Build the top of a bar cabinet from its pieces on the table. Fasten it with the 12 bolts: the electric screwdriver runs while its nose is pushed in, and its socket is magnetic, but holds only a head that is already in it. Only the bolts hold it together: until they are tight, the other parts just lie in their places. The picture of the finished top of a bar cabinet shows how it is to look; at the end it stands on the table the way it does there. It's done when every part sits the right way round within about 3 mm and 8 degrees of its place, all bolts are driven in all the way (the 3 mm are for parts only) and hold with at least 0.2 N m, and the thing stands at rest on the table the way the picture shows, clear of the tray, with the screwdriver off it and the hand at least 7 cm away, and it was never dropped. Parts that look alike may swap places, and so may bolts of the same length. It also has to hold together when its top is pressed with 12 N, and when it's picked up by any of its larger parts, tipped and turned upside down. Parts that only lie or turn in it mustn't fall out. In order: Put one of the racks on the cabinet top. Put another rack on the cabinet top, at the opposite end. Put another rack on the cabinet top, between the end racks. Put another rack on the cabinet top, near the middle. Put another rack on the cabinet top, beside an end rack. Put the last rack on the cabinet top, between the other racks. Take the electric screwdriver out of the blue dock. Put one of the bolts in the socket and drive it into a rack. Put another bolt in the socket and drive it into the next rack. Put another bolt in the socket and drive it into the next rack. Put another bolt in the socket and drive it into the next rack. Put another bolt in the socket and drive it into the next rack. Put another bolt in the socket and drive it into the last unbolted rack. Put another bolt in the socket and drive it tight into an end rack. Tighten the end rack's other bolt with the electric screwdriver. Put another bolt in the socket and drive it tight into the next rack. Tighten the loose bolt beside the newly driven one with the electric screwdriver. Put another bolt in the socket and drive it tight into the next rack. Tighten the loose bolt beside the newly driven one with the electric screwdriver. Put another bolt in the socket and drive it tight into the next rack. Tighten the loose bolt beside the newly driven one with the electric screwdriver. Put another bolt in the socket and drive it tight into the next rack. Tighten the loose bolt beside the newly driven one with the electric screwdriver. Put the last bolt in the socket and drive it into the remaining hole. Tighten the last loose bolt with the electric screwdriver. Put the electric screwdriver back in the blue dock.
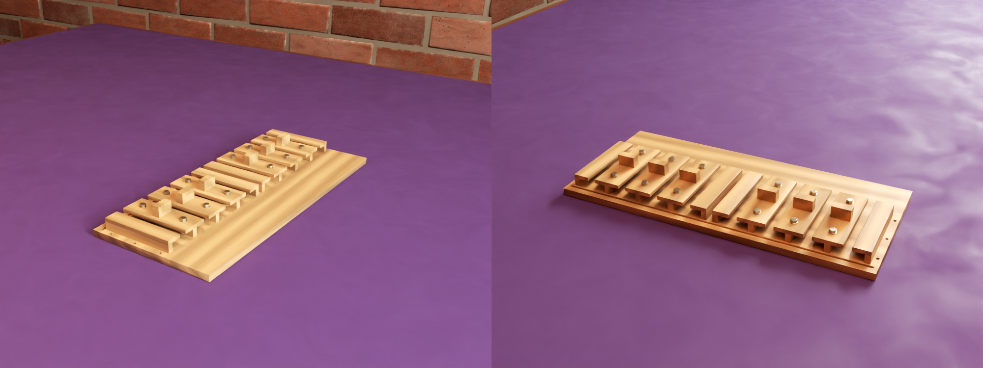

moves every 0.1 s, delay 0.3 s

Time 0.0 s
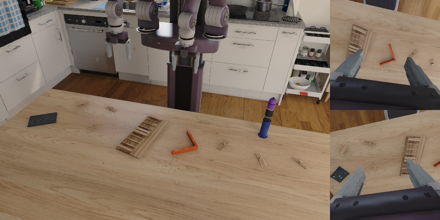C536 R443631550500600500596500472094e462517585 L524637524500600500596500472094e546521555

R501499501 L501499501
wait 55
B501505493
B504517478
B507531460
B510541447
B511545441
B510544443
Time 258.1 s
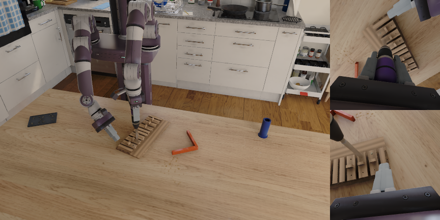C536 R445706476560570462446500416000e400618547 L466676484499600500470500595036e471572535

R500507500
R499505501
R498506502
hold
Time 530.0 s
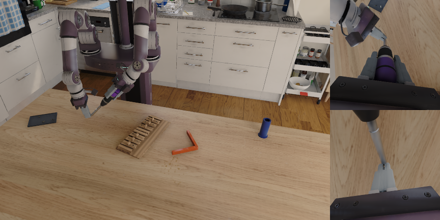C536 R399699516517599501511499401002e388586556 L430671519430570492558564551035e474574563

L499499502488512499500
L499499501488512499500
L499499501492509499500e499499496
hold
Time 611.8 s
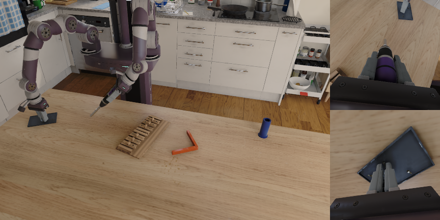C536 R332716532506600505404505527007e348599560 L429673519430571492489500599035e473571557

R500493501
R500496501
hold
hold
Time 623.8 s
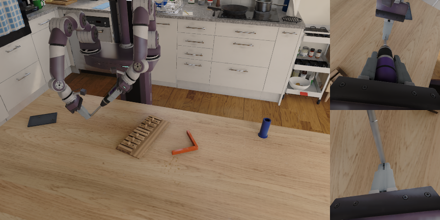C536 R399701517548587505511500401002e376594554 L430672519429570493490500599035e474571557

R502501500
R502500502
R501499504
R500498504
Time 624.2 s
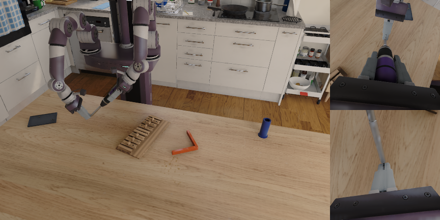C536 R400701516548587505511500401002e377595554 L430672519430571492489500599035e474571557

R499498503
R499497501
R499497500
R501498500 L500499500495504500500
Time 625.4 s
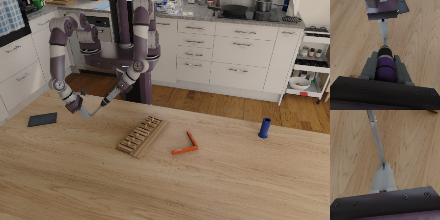C536 R400701516548588505511500401002e377594554 L430672519429570493514524596035e474571559

L499499501485514498500
L499500501485515498500
R501498501 L500500501486514499500
L500500501491509499500
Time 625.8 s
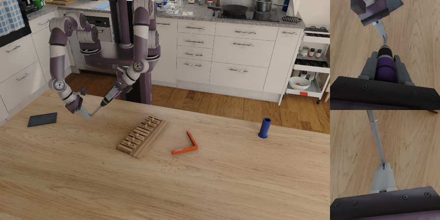C536 R400701516548588505511500401002e377594554 L430672519430571493533542584035e474572560

L499499501496504499500
hold
L499500502
hold
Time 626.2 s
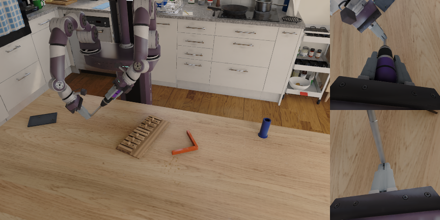C536 R400701516548588505511500401002e377594554 L430672519429570492546554570035e474573561

hold
hold
L499499501497504500500
L500499501492509499500
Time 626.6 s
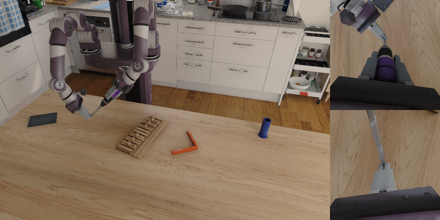C536 R400701516548588505511500401002e377594554 L430672519430571492547554569035e474573561

L499499502489511499500
L500499502488512498500
L500499502487513498500
R500500501 L499499501487513499500
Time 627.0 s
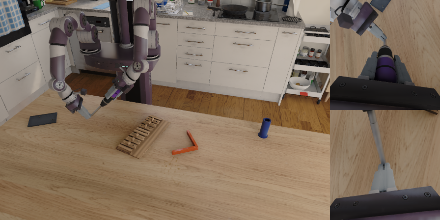C536 R400700516548588505511500401001e377594554 L430672519429570492554560559035e474573561

L500498500488512499500
R500499501 L500498501501498501500
L501499502506493502500
hold
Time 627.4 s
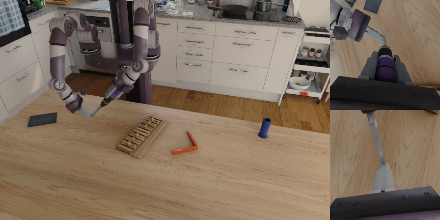C536 R400700516548588505511500401000e377594554 L430672519430571493565567536035e474574563

L500498501
hold
hold
hold
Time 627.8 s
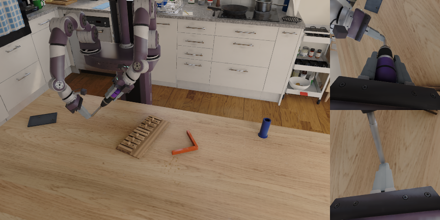C536 R400700516548588505511500401000e377594554 L430672519430571492562566543035e474574562

R500499501500500500514
R500499501500500500511
hold
hold
R498501501
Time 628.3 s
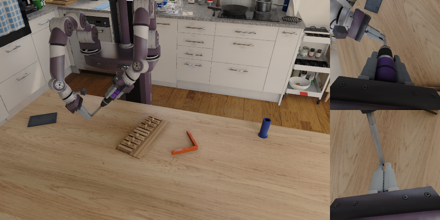C536 R400700516548588505511500401013e377594554 L430672519430571492562566543035e474574562

R495504501
R493507500
R492508499
R493506500
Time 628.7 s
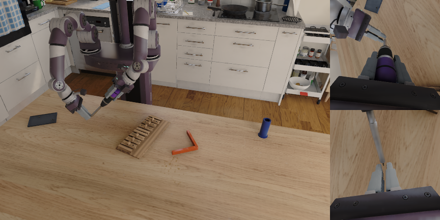C536 R399701516548587505511500401011e376595554 L430672519430571492562566543035e474574562

hold
hold
hold
hold
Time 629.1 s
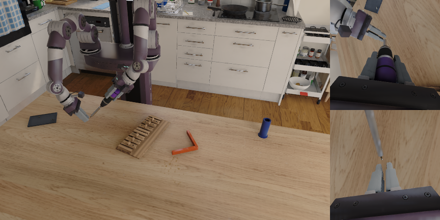C536 R397704516548587505511500401011e375597553 L430672519430571492562566543035e474574562

hold
hold
hold
hold
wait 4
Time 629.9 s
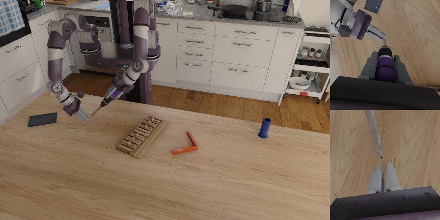C536 R397704516548588505511500401011e375597553 L430672519430571492562566543035e474574562

R498499501498497500503 L501498501501499500500
R495499501495492501500 L503497500502498499500
R489499502490483502495 L506496498503497498500
R482499504484473502500 L508495496505495497500
R477499505480466503500 L510494495507492495500
R474499505479462504500 L513493494509490494500
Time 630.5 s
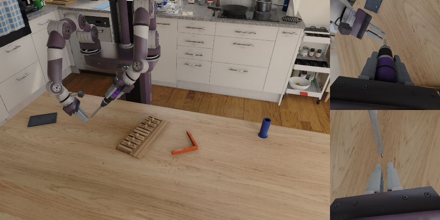C536 R395704516547588505519495402010e374597553 L431672519431572493562564546035e474573562

R474499505479459505500 L515492493510489493500
R475498505480458505500 L516492491510488493500
R476498507481458505500 L517492491510486492500
R476498508481458506500 L517492491510485492500
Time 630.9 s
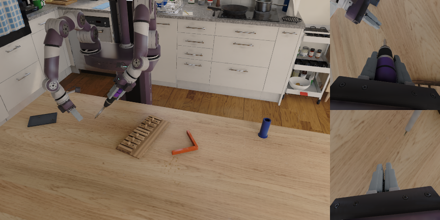C536 R385704517541591501564472428008e370595556 L436670516438578493560553560035e475569562

R477497509482458506500 L516494492510485492500
R477497510483457507500 L515493491509485492500
R476498510484456507500 L515493490508485492500
R476499511485456508500 L515493490507485492500
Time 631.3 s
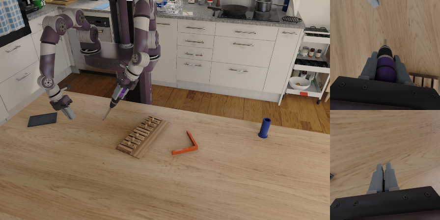C536 R375703520534594498593466488008e366592560 L443667512449586494551536578034e475565561

R476499512485457508500 L515494490507485492500
R475500513486457508500 L515494491507484492500
R474503513489461508500 L515494491506484492500
R473506512491468507500 L515495492506484491500
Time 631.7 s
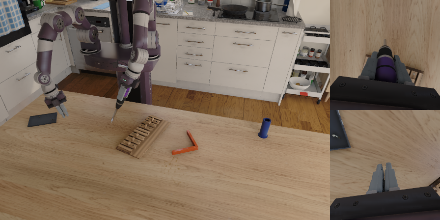C536 R365703524526596495582480553008e363590565 L449665508461592496536519591034e475563559

R474511511494478505500 L514496491505484491500
R475516509497488503500 L514496490504483491500
R480516508 L514497491504483492500
R485512506500499501500 L514497491504484492500
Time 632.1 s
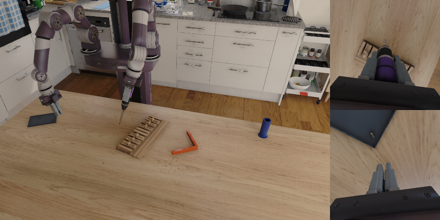C536 R353705529520598492545498589008e358592569 L456664504474596498515506599035e474563557

R492507504 L514497491503484491500
L515499492502484491500
L515501492502485492500
R500499501 L514503492501488494500
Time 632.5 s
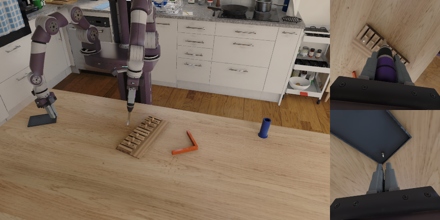C536 R346711531519598492539500592008e354597569 L462663500486599499491500600035e474564555

L513504493500491495500
L511505496500493496500
L509504498500496498500
L506504499
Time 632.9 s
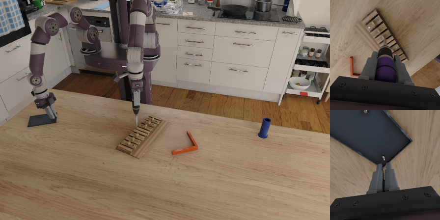C536 R345712531519598492539500592008e354597569 L468665496497600500472499596035e474566551

L504503500
hold
hold
hold
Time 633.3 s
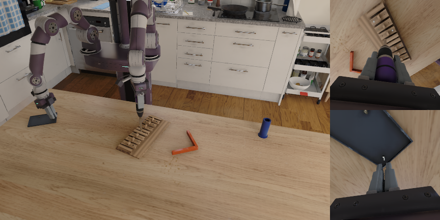C536 R345712531519598492539500592008e354597569 L471667494500600500467500594035e474568549

hold
hold
hold
hold
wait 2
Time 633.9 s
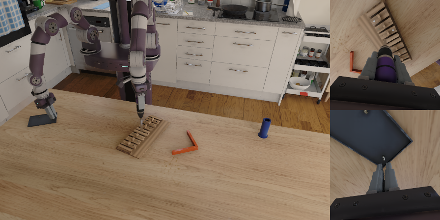C536 R345712531519598492539500592008e354597569 L471668494500600500467500594035e474568549

hold
hold
hold
hold
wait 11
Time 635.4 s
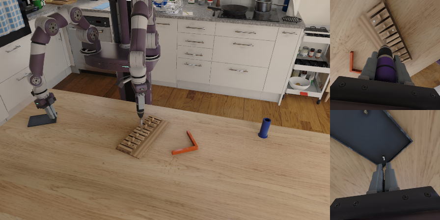C536 R345712531519598492539500592008e354597569 L471668494500600500467500594035e474568549

hold
hold
hold
hold
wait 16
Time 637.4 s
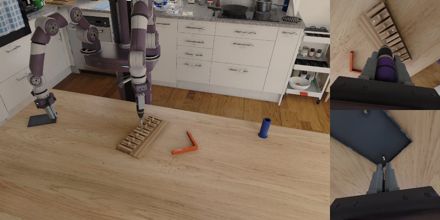C536 R345712531519598492539500592008e354597569 L471668494500600500467500594035e474568549

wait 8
R500499501500500500492
R500499501500500501500
R499500502501500503500
R497502503502500506500
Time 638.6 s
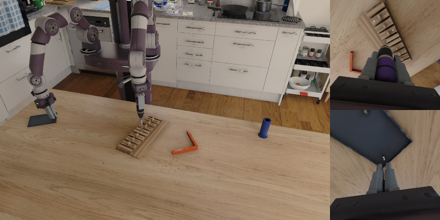C536 R345712531519598492539500592008e354597569 L471668494500600500467500594035e474568549

R496504504503500508500
R496504504504500509500
R495504503504500510500
R496504502503500508500
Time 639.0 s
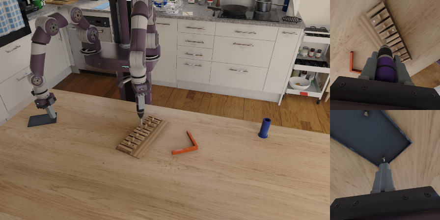C536 R344712532513599494539500592000e355597568 L471668494500600500467500594035e474568549

R498504502502500505500
R499504502
R499503501
R497501502
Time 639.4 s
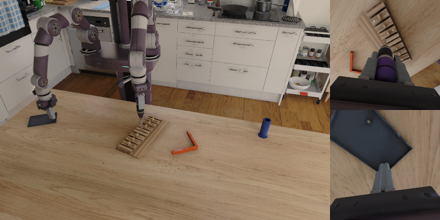C536 R343715533502600499539500592000e358597565 L471668494500600500467500594035e474568549

R494500503
R492499503
R492500503
R492500503
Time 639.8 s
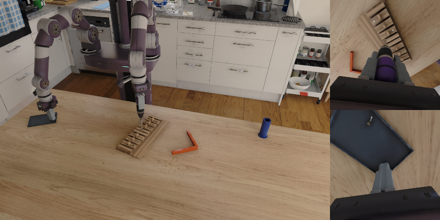C536 R342716533500600499539500592000e357598565 L471668494500600500467500594035e474568549

R492500503
R495498502
R498495501500500500514
R502492500499500498509
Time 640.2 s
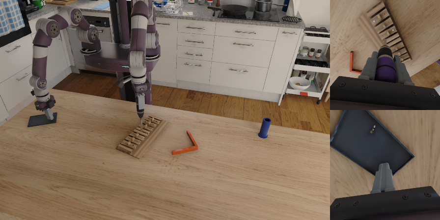C536 R338716534501600499539500592000e355599566 L471668494500600500467500594035e474568549

R507491499498500495500
R510491498496501491500
R512492496495501489500
R511495496495501490500
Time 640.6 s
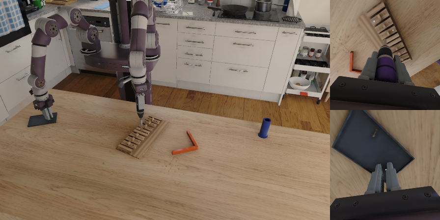C536 R338714534503600499539500592008e354597567 L471668494500600500467500594035e474568549

R508497497496501492500
hold
R502498500499500498500
hold
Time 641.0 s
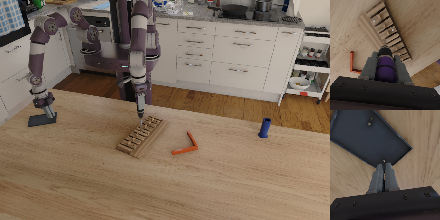C536 R342712532516598492541501591008e352596569 L471668494500600500467500594035e474568549

hold
hold
hold
hold
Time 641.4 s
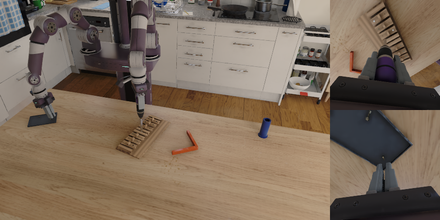C536 R343711532519598491541500591008e352597569 L471668494500600500467500594035e474568549

hold
hold
hold
hold
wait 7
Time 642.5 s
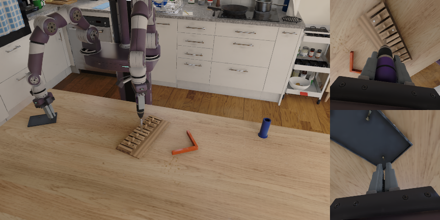C536 R343711532519598491541500591008e352597569 L471668494500600500467500594035e474568549

hold
hold
hold
hold
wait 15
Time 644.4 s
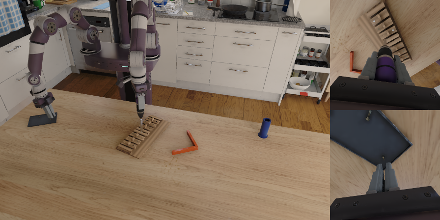C536 R343711532519598491541500591008e352597569 L471668494500600500467500594035e474568549

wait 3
R500500501
R500501501 L500500499
R499503501 L499503497
R500504501500499500500 L498506495
R500504501 L498507494
R500504501500499500500 L499505495
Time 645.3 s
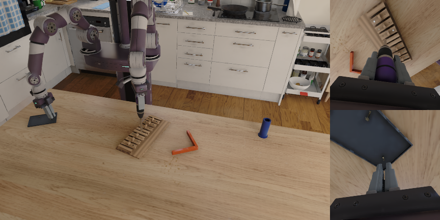C536 R343712532519598491541500591008e352597569 L471668494500600500467500594035e474569549

R500504501 L499503496
R500504500 L499502499
R500505500500499500500 L500502501
R501504501 L500502502
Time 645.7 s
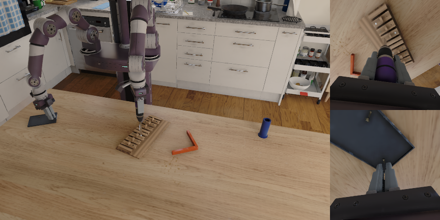C536 R343714532519598492539500592008e351599568 L470672491500600500467500594035e474571546

R501502502 L500501501
R500501501 L500501501
R500501501
R500501501
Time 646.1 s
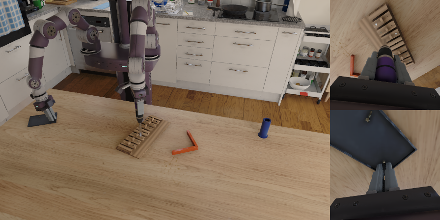C536 R343716532519598492539500592008e351601568 L470673491500600500467500594035e474572545

L500498501
hold
hold
hold
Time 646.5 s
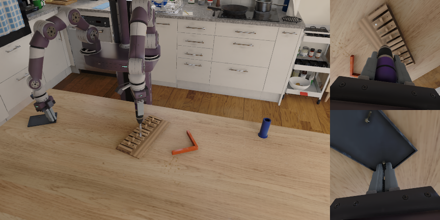C536 R343717532519598492539500592008e351601568 L470674491500600500467500594035e474572545

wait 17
R501499500 L500499501
L500500501
R501498500 L501500502
L501498503
L501498503
L500499502
L500500501
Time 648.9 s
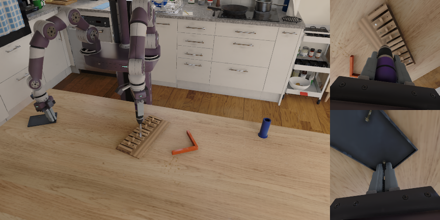C536 R343717532519598492539500592008e351601568 L470674491500600500467500594035e474572545

L500500501
L501500501
hold
hold
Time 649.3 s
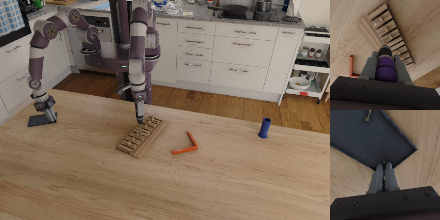C536 R343717532519598492539500592008e351601568 L470675491500600500467500594035e474573545

hold
L500500501
hold
L500499501
